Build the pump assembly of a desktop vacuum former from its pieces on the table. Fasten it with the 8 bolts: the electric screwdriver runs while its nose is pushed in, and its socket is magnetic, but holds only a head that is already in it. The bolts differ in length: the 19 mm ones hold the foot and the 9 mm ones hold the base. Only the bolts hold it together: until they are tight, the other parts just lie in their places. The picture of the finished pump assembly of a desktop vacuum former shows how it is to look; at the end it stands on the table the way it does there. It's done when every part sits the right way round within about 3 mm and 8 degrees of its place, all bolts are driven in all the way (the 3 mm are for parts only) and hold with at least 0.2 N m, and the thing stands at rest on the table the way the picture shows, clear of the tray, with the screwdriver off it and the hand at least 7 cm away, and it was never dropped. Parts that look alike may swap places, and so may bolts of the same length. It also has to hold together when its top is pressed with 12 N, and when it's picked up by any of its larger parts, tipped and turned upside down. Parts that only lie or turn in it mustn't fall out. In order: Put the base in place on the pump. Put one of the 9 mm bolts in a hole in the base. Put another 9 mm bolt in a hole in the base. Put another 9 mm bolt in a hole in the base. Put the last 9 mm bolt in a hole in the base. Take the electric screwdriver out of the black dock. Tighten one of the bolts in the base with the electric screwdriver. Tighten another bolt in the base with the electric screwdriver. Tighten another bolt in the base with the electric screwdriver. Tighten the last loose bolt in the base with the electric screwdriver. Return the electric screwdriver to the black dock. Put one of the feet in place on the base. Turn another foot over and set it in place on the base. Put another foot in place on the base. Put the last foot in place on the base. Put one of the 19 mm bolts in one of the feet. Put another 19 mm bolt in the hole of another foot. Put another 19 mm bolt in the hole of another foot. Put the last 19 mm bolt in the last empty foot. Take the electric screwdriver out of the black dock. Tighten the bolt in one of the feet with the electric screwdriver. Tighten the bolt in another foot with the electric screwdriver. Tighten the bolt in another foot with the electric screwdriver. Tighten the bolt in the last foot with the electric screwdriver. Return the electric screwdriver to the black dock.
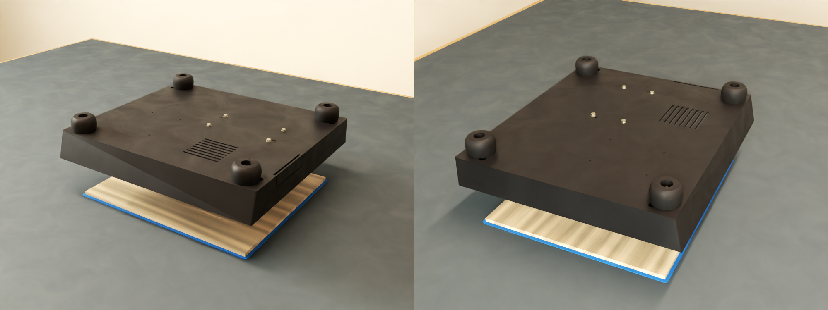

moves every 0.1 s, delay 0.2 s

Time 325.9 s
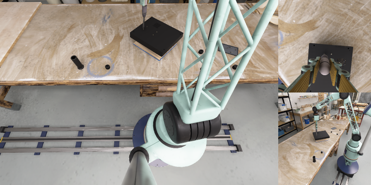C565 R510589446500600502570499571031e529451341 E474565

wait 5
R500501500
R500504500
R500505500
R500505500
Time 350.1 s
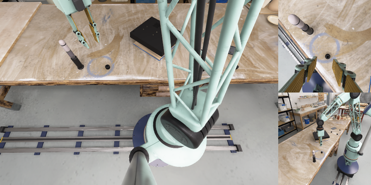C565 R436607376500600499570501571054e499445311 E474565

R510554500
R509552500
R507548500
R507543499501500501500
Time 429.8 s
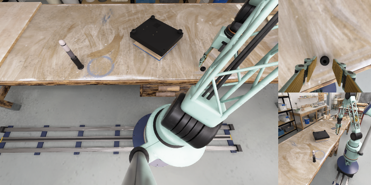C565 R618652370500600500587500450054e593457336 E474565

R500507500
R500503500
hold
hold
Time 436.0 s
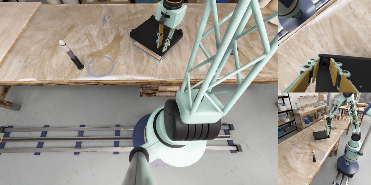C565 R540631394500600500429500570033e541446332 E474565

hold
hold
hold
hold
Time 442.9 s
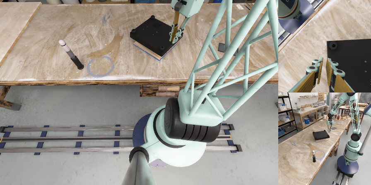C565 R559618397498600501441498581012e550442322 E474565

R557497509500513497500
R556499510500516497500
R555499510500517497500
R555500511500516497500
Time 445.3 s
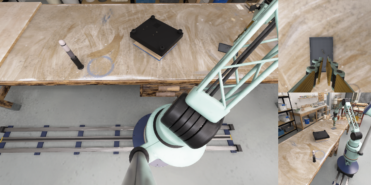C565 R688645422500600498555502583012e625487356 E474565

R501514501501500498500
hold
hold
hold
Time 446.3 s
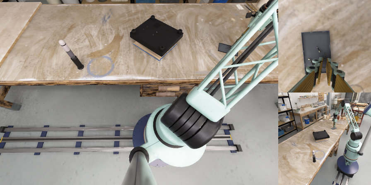C565 R692654422502600500558499581012e629492358 E474565

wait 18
R500501500
R500505499
R499508499
R499509499
R499506500
R500503500
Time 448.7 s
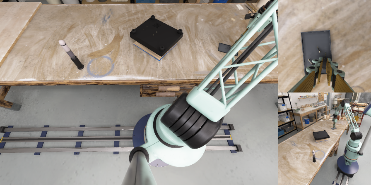C565 R691656422502600500558499581012e629493359 E474565

R500502500
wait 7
R500502500500500500494
hold
R500503500
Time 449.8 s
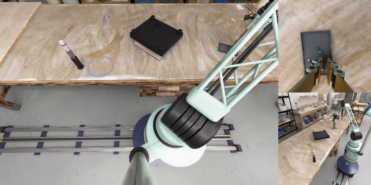C565 R691657422501600500558499581012e630493359 E474565

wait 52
R500500500
R500494500
R497486500499502501500
R487480501499507503500
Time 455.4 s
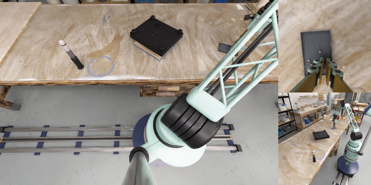C565 R691657422501600500558499581006e630493359 E474565

R477480503498514507500
R468483504496522511500
R464487505494527515500
R458488506492529518500
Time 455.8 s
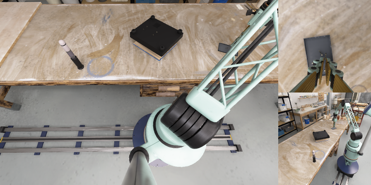C565 R686650422497600499566503575006e627490358 E474565

R455487505491530520500
R453486505491530520500
R453485505490529520500
R453485507489528521500
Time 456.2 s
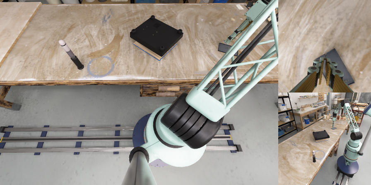C565 R670644424475597495588525541006e627491359 E474565

R453486508487528521500
R453485506486528521500
R453485506485527522500
R454485506484525522500
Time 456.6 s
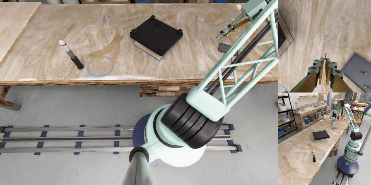C565 R650638427450587496587550498006e628494361 E474565

R454485506482524522500
R452484506481523522500
R453484506479523522500
R454485507478521522500
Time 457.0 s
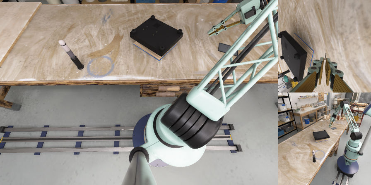C565 R631632429429570501563564456006e630496362 E474565

R456486507477520522500
R456487507476518522500
R455486506476516522500
R455486506475514522500
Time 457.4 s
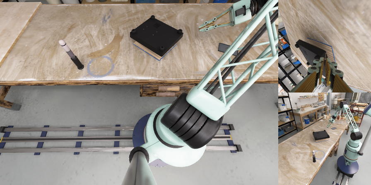C565 R611626432413549507526557422006e630499365 E474565

R458487505475513522500
R466491504476511521500
R473495503479508518500
R477501503485505514500
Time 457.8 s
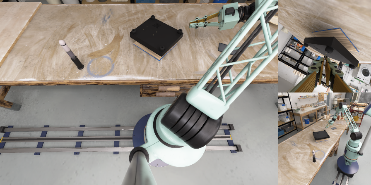C565 R593620435404526513494528404006e628502370 E474565

R481507502491503509500
R490513501
R498513500
R501508500
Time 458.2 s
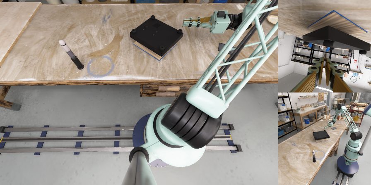C565 R582620436402511517483502402006e628508375 E474565

hold
hold
hold
hold
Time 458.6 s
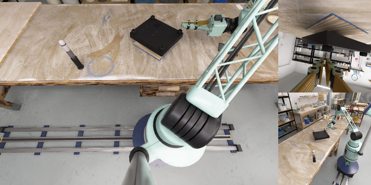C565 R582623436402510518482502402006e629511376 E474565

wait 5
R500501500
R501504499
R501507499
R501508499
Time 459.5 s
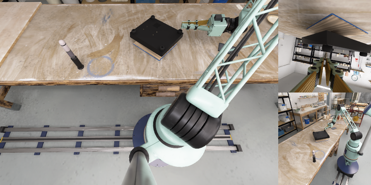C565 R582623436402510518482502402006e629511376 E474565

R500506499
R500503499
R500501500
hold
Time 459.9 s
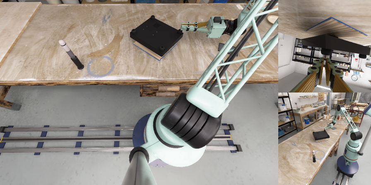C565 R582626435402510518482502402006e630514377 E474565

hold
hold
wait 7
R500500501500499501500
hold
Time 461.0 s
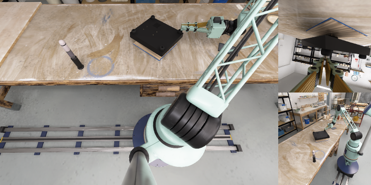C565 R582626435402510518482502402006e630514377 E474565

hold
hold
hold
hold
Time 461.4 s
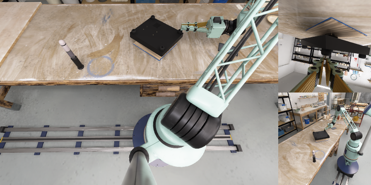C565 R582626436402509517483502401006e630515378 E474565

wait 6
R500501500
R500502500
R500503500
R500502500
hold
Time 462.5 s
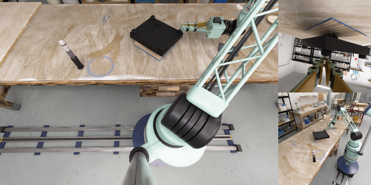C565 R582627436402509517483502401006e630515378 E474565

hold
hold
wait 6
R500502499500501500500
R500504499500502500500
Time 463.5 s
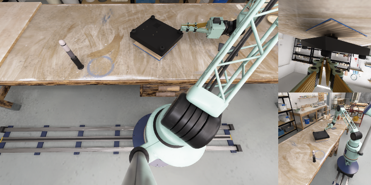C565 R582627436402509517483502401006e630515378 E474565

hold
hold
R500500500500500500500
hold
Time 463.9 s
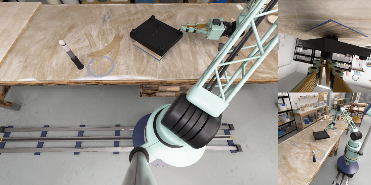C565 R582628435402509519481502402006e631515378 E474565

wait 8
R500500501500500499500
hold
hold
hold
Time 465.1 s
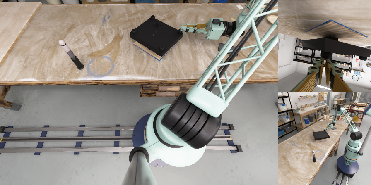C565 R582628436402510519481502402006e631515378 E474565

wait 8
R501500500
R502500501500499500500
R502500502
hold
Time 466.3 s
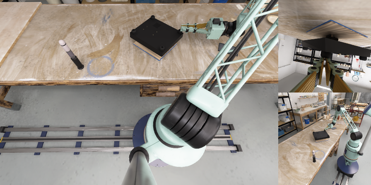C565 R582628436402510519481502402006e631515378 E474565

hold
hold
hold
hold
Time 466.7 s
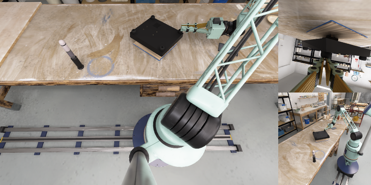C565 R583628436402510518482502402006e631516378 E474565

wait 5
R499500499
R498500498500501501500
R498500498500501502500
hold
hold
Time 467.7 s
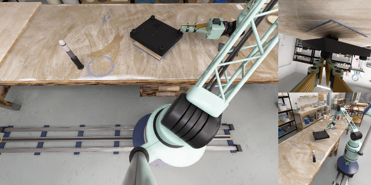C565 R582628436402509519481502402006e631515378 E474565

hold
hold
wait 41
R500500500500500500510
hold
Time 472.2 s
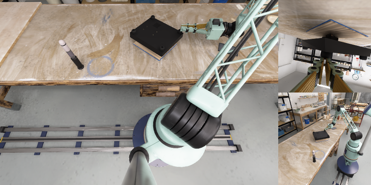C565 R582628436402508519481501402006e631516378 E474565

hold
hold
hold
hold
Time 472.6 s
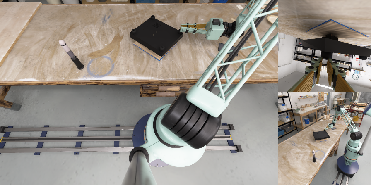C565 R582628436402508519481501402017e631516378 E474565

hold
R500495500
R500488500500500500503
R507485499504499497503
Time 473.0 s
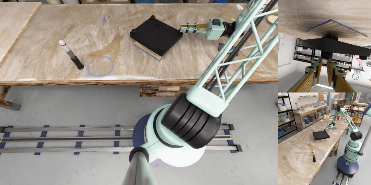C565 R582628436402508519481501402017e631516378 E474565

R517488498510498493503
R524494496518495488496
R525501496524492485500
R528506497527490483500
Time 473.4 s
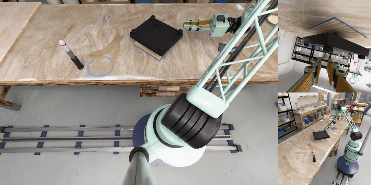C565 R587623435402513518484512402020e630511375 E474565

R532508497528488482506
R534509497528487481514
R534510497527486481500
R535509496527484482500
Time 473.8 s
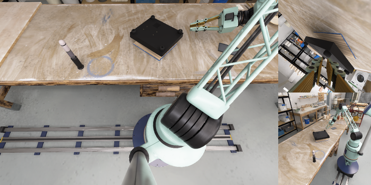C565 R599625433405530512506551414015e631506370 E474565

R535509496526483482497
R535509496525481482500
R535510496524480482500
R535511496523478482500
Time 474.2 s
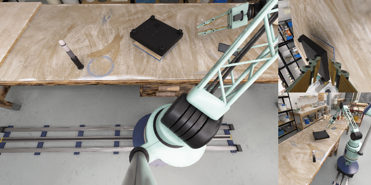C565 R614629432413549507538574444025e632503366 E474565

R535511495523477482500
R535511495522476483500
R537511495520475483500
R538511496519474482500
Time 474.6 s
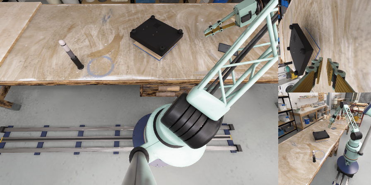C565 R629633430426567501566574488015e631499364 E474565

R538510496518473482500
R538510495517472482500
R538511495515472482500
R537510494514471483500
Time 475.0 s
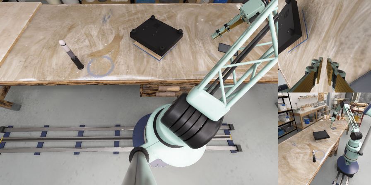C565 R645638428443582497577555534015e630496362 E474565

R537511495512470483500
R537511495511469482500
R537510496511469482500
R536509497510469483500
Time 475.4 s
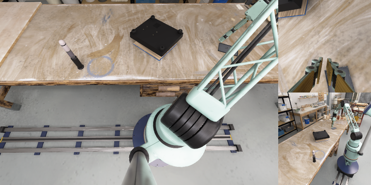C565 R661642425463593495562528573015e628493360 E474565

R535510497508468483500
R530510498506470483500
R524508497505472485500
R520508498504478488500
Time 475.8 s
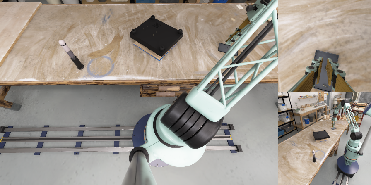C565 R676646423485599497527507596015e626489358 E474565

R518510498503485491500
R513513499501492494500
R506516498
R501512499
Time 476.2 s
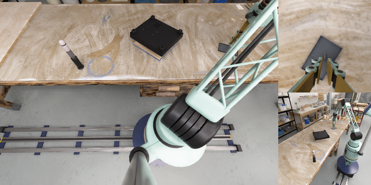C565 R684650423499600500499500600015e624487357 E474565

hold
hold
hold
hold
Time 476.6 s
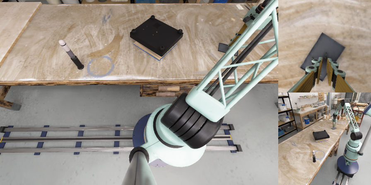C565 R685654422501600500498500600015e625489358 E474565

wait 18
R500501501
R500505501501499500500
R500508501
R500509500500498500500
